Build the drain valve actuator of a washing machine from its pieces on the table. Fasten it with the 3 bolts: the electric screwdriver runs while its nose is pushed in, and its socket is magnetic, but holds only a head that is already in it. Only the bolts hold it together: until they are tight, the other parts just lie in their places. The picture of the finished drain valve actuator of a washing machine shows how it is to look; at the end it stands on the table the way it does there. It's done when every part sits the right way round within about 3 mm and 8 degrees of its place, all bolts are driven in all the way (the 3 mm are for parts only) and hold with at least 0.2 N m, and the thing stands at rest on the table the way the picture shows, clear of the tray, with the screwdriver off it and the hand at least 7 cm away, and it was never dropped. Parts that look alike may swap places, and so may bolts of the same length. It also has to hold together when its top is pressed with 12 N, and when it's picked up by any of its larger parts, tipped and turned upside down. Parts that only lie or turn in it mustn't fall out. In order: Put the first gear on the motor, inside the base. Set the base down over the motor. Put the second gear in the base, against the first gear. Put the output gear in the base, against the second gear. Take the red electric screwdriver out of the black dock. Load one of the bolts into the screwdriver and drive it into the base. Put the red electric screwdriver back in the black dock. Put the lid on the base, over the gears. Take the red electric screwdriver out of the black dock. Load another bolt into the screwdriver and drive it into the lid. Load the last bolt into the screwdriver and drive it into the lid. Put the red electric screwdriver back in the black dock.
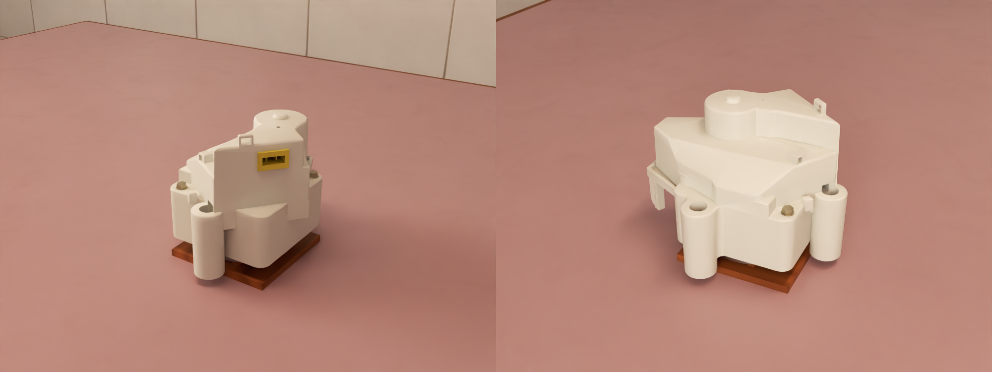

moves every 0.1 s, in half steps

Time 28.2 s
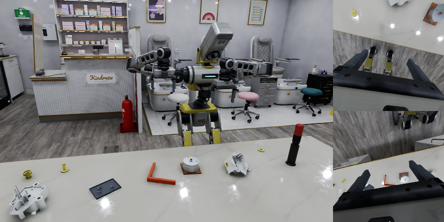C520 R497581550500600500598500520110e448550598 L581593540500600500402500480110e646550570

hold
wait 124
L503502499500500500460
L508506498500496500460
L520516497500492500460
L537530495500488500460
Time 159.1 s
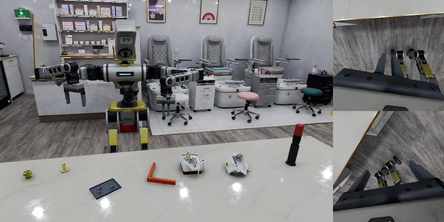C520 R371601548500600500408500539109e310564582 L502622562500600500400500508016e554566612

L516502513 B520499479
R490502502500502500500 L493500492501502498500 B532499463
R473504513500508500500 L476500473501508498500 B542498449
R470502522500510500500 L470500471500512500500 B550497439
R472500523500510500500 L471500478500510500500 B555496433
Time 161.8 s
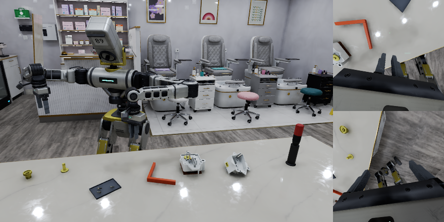C520 R336602524500600500430500572109e293564579 L462622486500600500411500546016e530566511

L495502497500498500509
L487504495
L469510490500494500500
L449516482500490500500
L430520474500488500500
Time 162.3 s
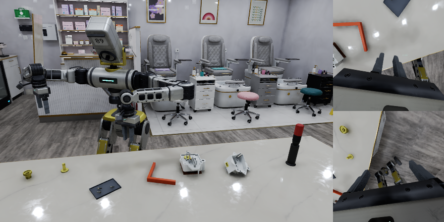C520 R336602524500600500430500572109e293564579 L456624483500600500409500542025e524567505

L417524469500484500500
L409528467500482500500
L408528469499482502500
L408526469499482502500
L409526467497484501500
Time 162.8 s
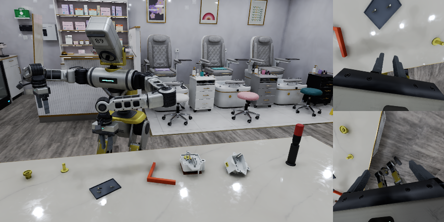C520 R336602524500600500430499572109e293564579 L429632474500600501403500525025e502571491

L408528464498484499500e407510471
L408528464499482502500
L408528464499482502500
L410528465499482502500
L410528465497482501500
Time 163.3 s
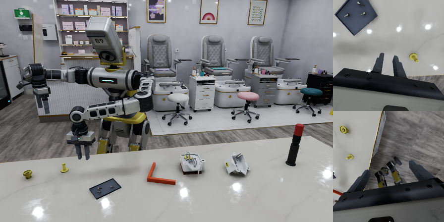C520 R336602524500600500430499572109e293564579 L404640464500600501400500509025e475575485

L408528464497482501500
L413526467499484502500
L425522471499486502500
L442516476497490501500
L463510485497494501500
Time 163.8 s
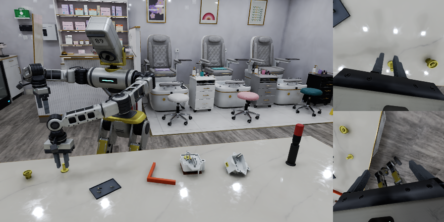C520 R336602524500600500430499572109e293564579 L384646457500600500400500496025e448579490

L480504491
L493502496500498500500
hold
L501500498
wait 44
L499500502
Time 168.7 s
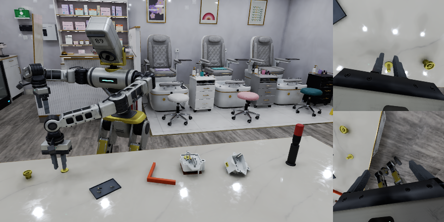C520 R336602524500600500430500572109e293564579 L383646456500600500400500495025e444580492

L497500510500498500500
L495502522500496500500
L488502544500492500500
L481504565500488500500
L480508567500488500500
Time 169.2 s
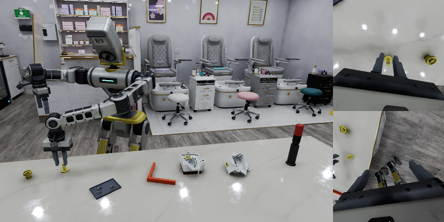C520 R336602524500600500430500572109e293564579 L380646466500600500401500489025e446580491

L485514553500490500500
L490526531500492500500
L495536513
L498532504
L500520500
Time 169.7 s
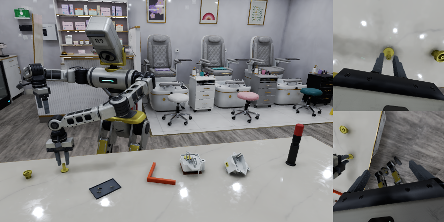C520 R336602524500600500430500572109e293564579 L377653473500600500401500483025e446584492

L500510500
hold
hold
L500500500500500500493
hold
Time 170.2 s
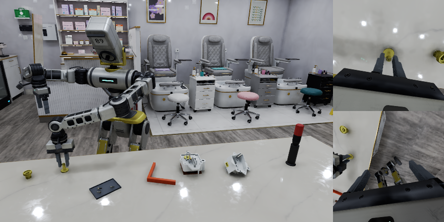C520 R336602524500600500430500572109e293564579 L377655473500600500401500483018e445584493

L500500500500500500493
hold
L500500500500500500495
hold
hold
L500500500500500500504
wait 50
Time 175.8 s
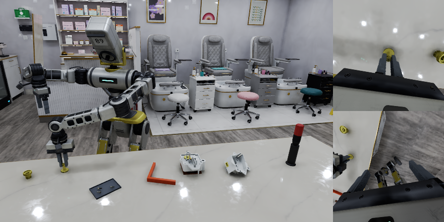C520 R336602524500600500430500572109e293564579 L377655473500600500401500483013e445584493

R500500500500500500460 L500498500500500500490
R503504495500500500460 L500490500
R506512485500502500460 L501480498
R512524468500504500500 L507462499
R517536452500506500500 L514444503
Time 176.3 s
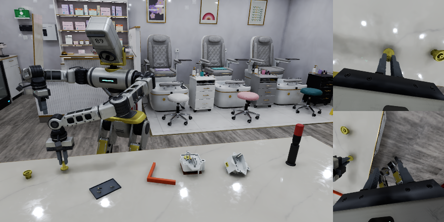C520 R337604520500600500431500573052e294565575 L378650473500600499401500483012e447582491

R522548437500508500500 L537438506
R528558426500512500500 L565442510502498501500
R533562422500512500500 L585446511502496501500
R531560421497510501500 L594450514501496498500
R529560420497510501500 L596454515501496498500
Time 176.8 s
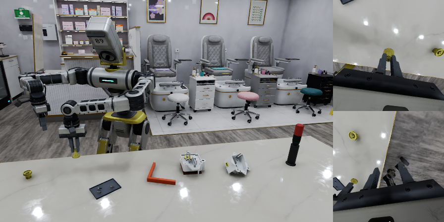C520 R344620500500600501439499579052e301570557 L396634476499600499402499481012e468573485

R531560421497512501500 L597454513
R533560422498512499500 L597454513503496499500
R533560420498510499500 L596454515503496499500
R532562419499510502500 L596454515501496498500
R530560418499512502500 L596454515501496498500
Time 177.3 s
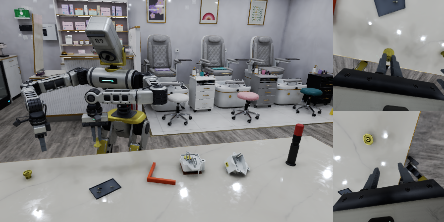C520 R352635481500600501446499584052e314578539 L419623479499600499402499479012e494567488

R527554424498510499500 L596454515501496498500
R523548435498508499500 L597454513
R518536453497506501500 L597454513501496498500
R512522470497504501500 L599454514
R504510484 L593456513501496498500e575484558
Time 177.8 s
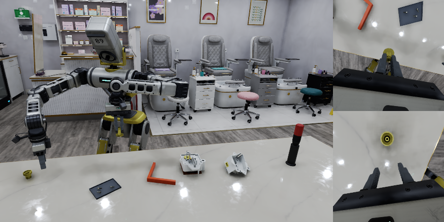C520 R359648464500600501453499588052e329583528 L448609484499600499403499475012e518563500

L582460512
R501500498 L561470510
L538482505
L520492501502498501500
hold
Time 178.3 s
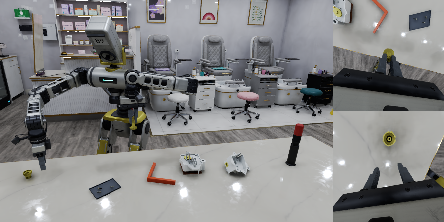C520 R359648463500600500453500588052e330583528 L462602486500600500404500474012e529562510

L500498500500500500500
hold
hold
hold
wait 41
R496500498
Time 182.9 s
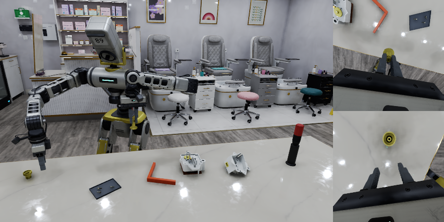C520 R359648463500600500453500589052e330583528 L463602486499600500404499473012e529561510

R486500497
R472502494
R448502488500502500500
R434504483
R436508484
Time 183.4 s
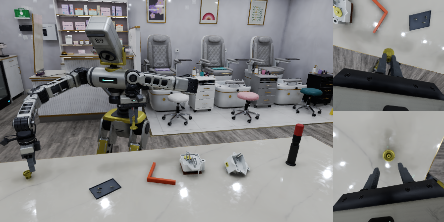C520 R347649460500600500454500589052e329583529 L463602486499600500404499473012e529561510

R452514488
R474524493
R490530497
R497528501
R497518501
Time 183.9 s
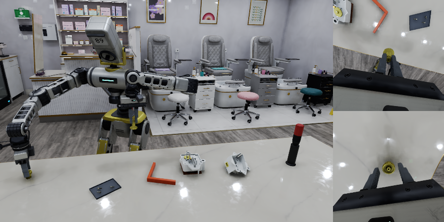C520 R342655459500600500454500589052e331585528 L463602486499600500404499473012e529561510

R500508500
R500502500
hold
R500500500500500500493
hold
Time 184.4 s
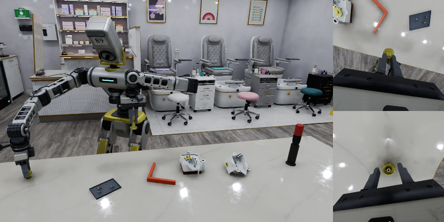C520 R342656459500600500454500589045e331586528 L463602486499600500404499473012e529561510

hold
R500500500500500500493
hold
R500500500500500500493
hold
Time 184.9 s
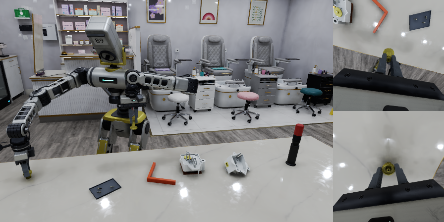C520 R342656459500600500454500589034e331586528 L463602486499600500404499473012e529561510

R500500500500500500493
hold
hold
R500500500500500500504
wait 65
R500498500500500500490
R500490500
R499476502
R498458508500498500500
R500444518500496500500
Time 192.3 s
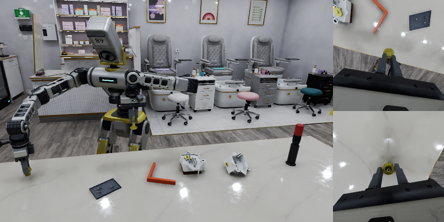C520 R342651459500600500453500588034e328583529 L463602486499600500404499473012e529561510

R497442544500492500500
R493450569500486500500
R490460587501482498500
R489464596503480499500
R490466599503478499500
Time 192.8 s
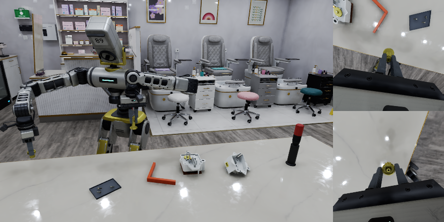C520 R340638478499600499442500582034e310578544 L463602486499600500404499473012e529561510

R490466599503478499500
R490466599501478498500e451476576
R490466599501478498500
R491466597503480499500 L500500500
R492464596503480499500
